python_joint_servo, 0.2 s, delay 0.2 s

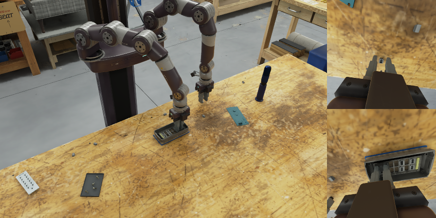R joints -31 75 5 67 0 33 30, 482 67 790, -1 0 -100, 1 -100 0, 13. L joints 22 50 32 95 4 3 -27, 370 317 787, 1 0 -100, -1 -100 0, 26. Torso joints 767. Base. Camera 1296 -536 1767, -65 41 -65, 53 85 0
right.servo_j([-0.544, 1.317, 0.082, 1.167, 0.007, 0.578, 0.531])
right.gripper.move(0.013)
left.servo_j([0.391, 0.871, 0.559, 1.661, 0.068, 0.044, -0.471])
left.gripper.move(0.026)
torso.move(0.767)
base.move(0.000, 0.000, 0.000)

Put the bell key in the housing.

right.servo_j([-0.545, 1.330, 0.077, 1.151, 0.005, 0.585, 0.532])
right.gripper.move(0.000)
left.servo_j([0.391, 0.872, 0.560, 1.659, 0.070, 0.046, -0.473])
